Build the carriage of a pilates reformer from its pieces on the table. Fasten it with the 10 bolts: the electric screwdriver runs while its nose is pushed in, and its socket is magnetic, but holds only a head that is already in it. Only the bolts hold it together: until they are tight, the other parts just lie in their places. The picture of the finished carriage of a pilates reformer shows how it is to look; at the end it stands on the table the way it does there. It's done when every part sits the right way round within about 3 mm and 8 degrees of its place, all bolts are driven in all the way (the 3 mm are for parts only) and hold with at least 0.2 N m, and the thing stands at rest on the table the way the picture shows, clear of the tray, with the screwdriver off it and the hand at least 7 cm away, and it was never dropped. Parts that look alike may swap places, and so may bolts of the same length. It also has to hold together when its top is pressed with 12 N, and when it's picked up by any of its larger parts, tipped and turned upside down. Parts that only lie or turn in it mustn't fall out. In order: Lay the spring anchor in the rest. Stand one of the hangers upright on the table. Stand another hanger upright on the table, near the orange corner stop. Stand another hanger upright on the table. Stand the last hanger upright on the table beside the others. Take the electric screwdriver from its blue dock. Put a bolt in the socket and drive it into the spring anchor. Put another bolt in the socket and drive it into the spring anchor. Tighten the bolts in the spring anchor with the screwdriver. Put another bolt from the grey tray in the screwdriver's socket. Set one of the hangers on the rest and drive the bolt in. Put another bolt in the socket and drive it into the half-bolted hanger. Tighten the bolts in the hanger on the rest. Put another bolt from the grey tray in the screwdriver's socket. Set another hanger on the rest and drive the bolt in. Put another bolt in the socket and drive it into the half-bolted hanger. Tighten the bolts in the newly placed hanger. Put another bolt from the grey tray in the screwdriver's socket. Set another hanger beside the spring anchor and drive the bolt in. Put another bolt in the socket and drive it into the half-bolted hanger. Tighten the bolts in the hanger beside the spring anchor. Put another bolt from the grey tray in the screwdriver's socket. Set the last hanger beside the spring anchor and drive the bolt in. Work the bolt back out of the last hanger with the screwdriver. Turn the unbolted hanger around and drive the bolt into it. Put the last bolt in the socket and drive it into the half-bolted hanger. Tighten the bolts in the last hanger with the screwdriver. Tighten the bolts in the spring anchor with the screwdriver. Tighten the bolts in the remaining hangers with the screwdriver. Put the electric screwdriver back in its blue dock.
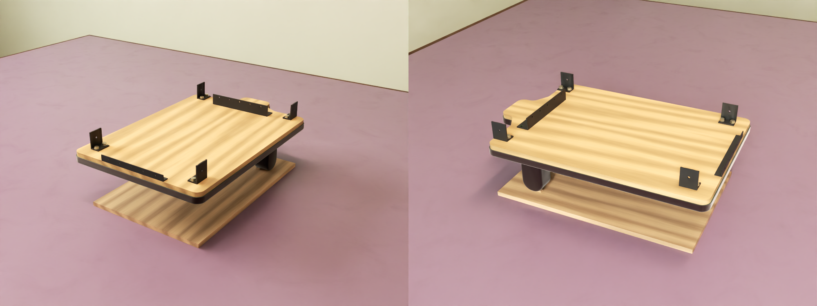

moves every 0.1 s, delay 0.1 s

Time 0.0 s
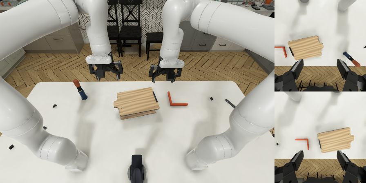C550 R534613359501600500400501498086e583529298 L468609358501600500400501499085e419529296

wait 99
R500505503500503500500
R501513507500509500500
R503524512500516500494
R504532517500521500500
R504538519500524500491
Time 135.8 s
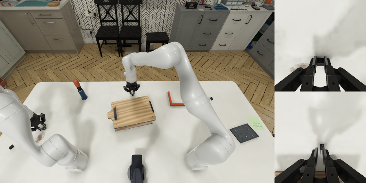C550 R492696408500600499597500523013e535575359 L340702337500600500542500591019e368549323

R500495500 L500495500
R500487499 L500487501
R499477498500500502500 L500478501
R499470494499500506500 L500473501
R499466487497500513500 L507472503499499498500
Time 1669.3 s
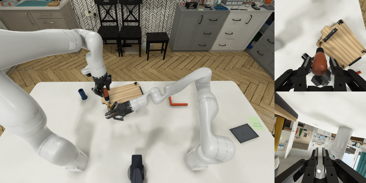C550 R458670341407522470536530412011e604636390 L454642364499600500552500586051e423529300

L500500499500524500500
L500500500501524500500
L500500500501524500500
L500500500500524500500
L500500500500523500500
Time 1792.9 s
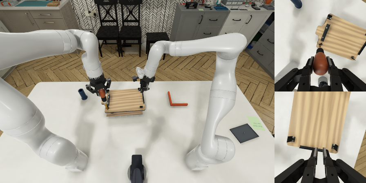C550 R510668392476597493473501596014e601574371 L450641363499600500590501543034e422529297

hold
hold
hold
hold
hold
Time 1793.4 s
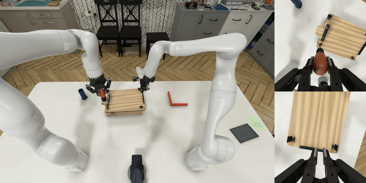C550 R510668392476597493473501596014e601574371 L450641363499600500590501543034e422529297

hold
hold
hold
hold
hold
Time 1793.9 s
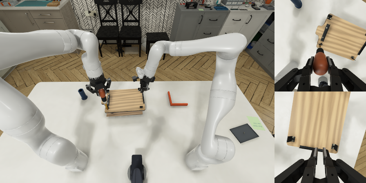C550 R510668392476597493473501596014e601574371 L450641363499600500590501543034e422529297

hold
hold
hold
hold
hold
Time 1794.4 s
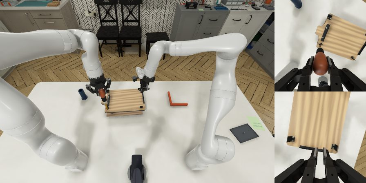C550 R510668392476597493473501596014e601574371 L450641363499600500590501543034e422529297

hold
hold
hold
hold
hold
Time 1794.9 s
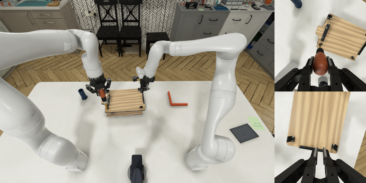C550 R510668392476597493473501596014e601574371 L450641363499600500590501543034e422529297

hold
hold
hold
hold
hold
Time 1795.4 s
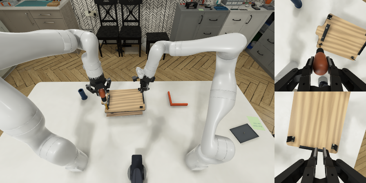C550 R510668392476597493473501596014e601574371 L450641363499600500590501543034e422529297

hold
hold
hold
hold
hold
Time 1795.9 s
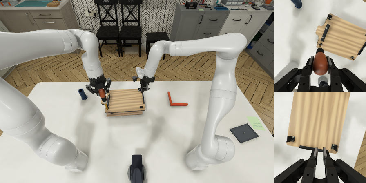C550 R510668392476597493473501596014e601574371 L450641363499600500590501543034e422529297

hold
hold
hold
hold
hold
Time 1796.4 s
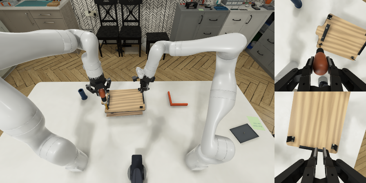C550 R510668392476597493473501596014e601574371 L450641363499600500590501543034e422529297

hold
hold
hold
hold
hold
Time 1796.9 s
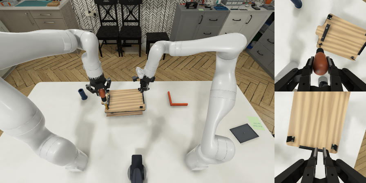C550 R510668392476597493473501596014e601574371 L450641363499600500590501543034e422529297

hold
hold
hold
hold
hold
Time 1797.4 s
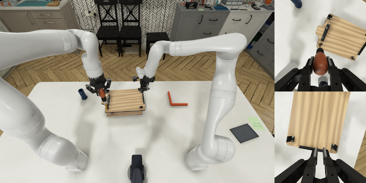C550 R510668392476597493473501596014e601574371 L450641363499600500590501543034e422529297

hold
hold
hold
hold
hold
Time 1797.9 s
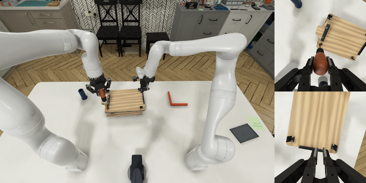C550 R510668392476597493473501596014e601574371 L450641363499600500590501543034e422529297

hold
hold
hold
hold
hold
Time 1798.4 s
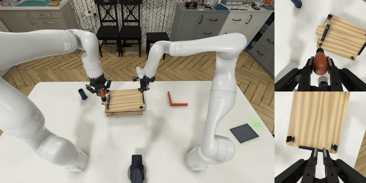C550 R510668392476597493473501596014e601574371 L450641363499600500590501543034e422529297

hold
hold
hold
hold
hold
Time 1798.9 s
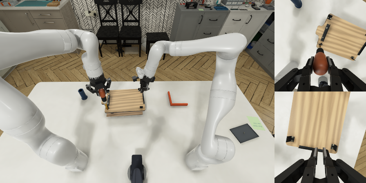C550 R510668392476597493473501596014e601574371 L450641363499600500590501543034e422529297

hold
hold
hold
hold
hold
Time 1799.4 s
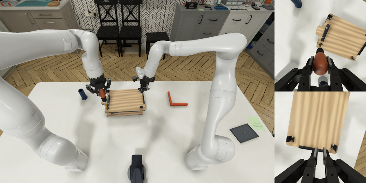C550 R510668392476597493473501596014e601574371 L450641363499600500590501543034e422529297

hold
hold
hold
hold
hold
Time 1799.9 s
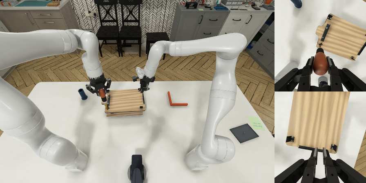C550 R510668392476597493473501596014e601574371 L450641363499600500590501543034e422529297

hold
hold
hold
hold
hold
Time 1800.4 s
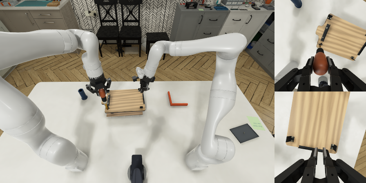C550 R510668392476597493473501596014e601574371 L450641363499600500590501543034e422529297

hold
L499501500
L500500499
L500500498
L500499498
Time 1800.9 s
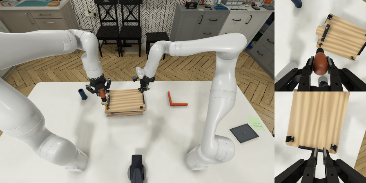C550 R510668392476597493473501596014e601574371 L450641362499600500590501543034e421529296

L499499498
L499499497
hold
hold
L500498499
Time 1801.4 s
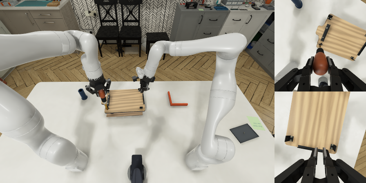C550 R510668392476597493473501596014e601574371 L450641361499600502590500543034e421529295

hold
hold
hold
hold
hold
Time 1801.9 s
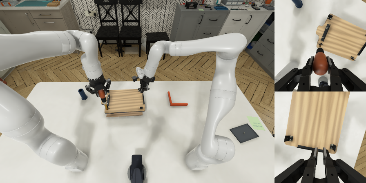C550 R510668392476597493473501596014e601574371 L450641361499600501590500543034e421529295

hold
hold
L500499500498500499500
hold
hold
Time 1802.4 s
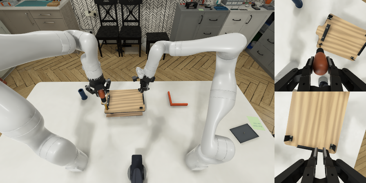C550 R510668392476597493473501596014e601574371 L450641361499600501590500543034e421529295

hold
hold
L501500500498500498500
hold
hold
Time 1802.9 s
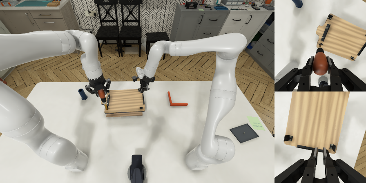C550 R510668392476597493473501596014e601574371 L450641361499600501590500543034e421529295

hold
hold
hold
hold
hold
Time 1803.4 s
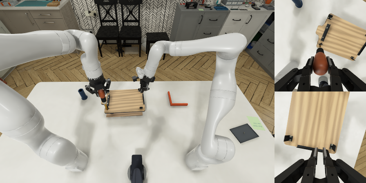C550 R510668392476597493473501596014e601574371 L450641361499600501590501543034e421529295

hold
hold
hold
hold
L500500499500500500522
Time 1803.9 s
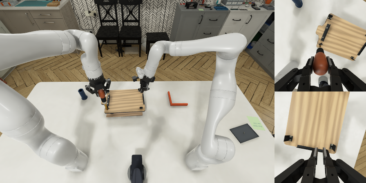C550 R510668392476597493473501596014e601574371 L450641361499600500590501543034e421529295

hold
L500500500
L500501500499500499500
hold
hold
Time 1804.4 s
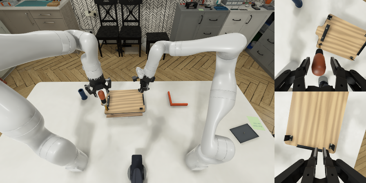C550 R510668392476597493473501596014e601574371 L450641361499600501590500543056e421529295

hold
hold
hold
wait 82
R500499499500499500500
R500496497501492499500 L500500499500503500500
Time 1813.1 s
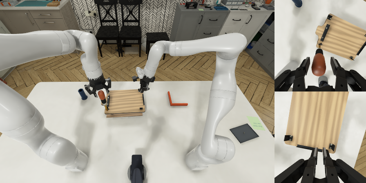C550 R510668392476597493473501596014e601574371 L450641361500600500590500543056e421529295

R501491493503485498504 L500501498500506500500
R503485489504477497500 L500502498500507500500
R505481488505471496500 L500502498500507500500
R505483487505469496500 L500502498500507500500
R504487486505469496500 L500502497500507500500
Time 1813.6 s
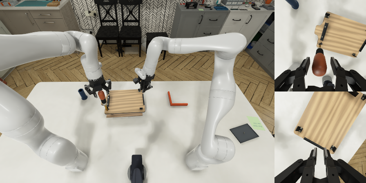C550 R511661387483598492439496579018e600573371 L450642360500600500594500533056e421529295

R503494485505469495500e489498501 L500503497500507500500
R503501486505469495500 L500502498500506500500
R504507485505469496503 L500501499500504500500
R504512486505469496500
R503516486505469496500
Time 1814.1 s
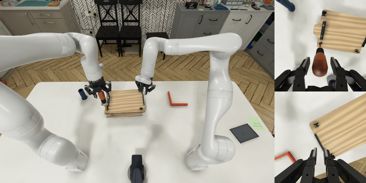C550 R513660380494600494408496538018e596574372 L450643359500600500597500523056e421529295

R503518487505471496494
R502519490504479497500
R501516494502488498500
R500509497501494499505
R500503499
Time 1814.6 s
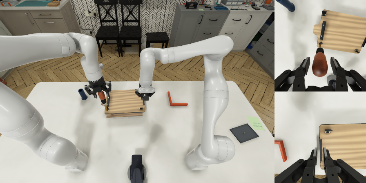C550 R514670374501600501400501494015e592579376 L450643359500600500597500523056e421529294

hold
hold
hold
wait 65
R500503500
R500509500
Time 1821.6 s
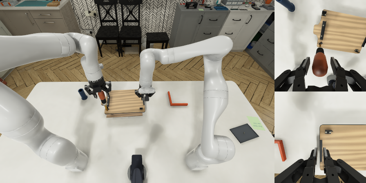C550 R514670374501600501400501493016e592579376 L450643359500600500597500523056e421529294

R500513500
R500513500
R500512500
R500510500
R500507500
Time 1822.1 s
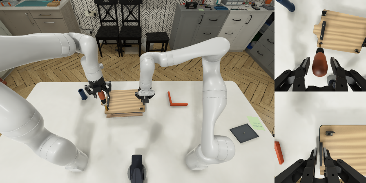C550 R514676374501600501400501494016e591582378 L450643359500600500597500523056e421529294

R500505500
R501504500
R501504500
R500503500
R500502500
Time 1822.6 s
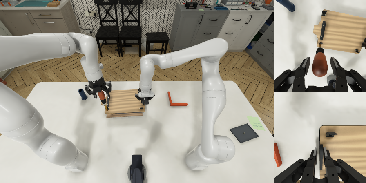C550 R514679374501600501400501493016e591583379 L450643359500600500597500523056e421529294

hold
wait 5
R500500500500500500484
hold
hold
hold
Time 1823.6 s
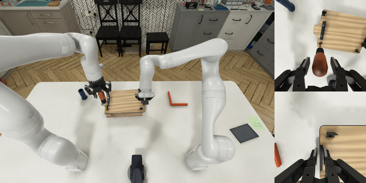C550 R514679374501600501400501493009e591584379 L450643359500600500597500523056e421529294

hold
hold
hold
hold
hold
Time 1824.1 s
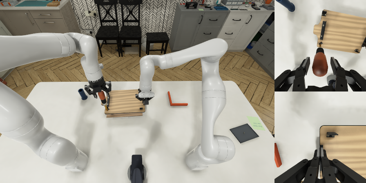C550 R514679374501600501400501493001e591584379 L450643359500600500597500523056e421529294

hold
hold
hold
hold
hold
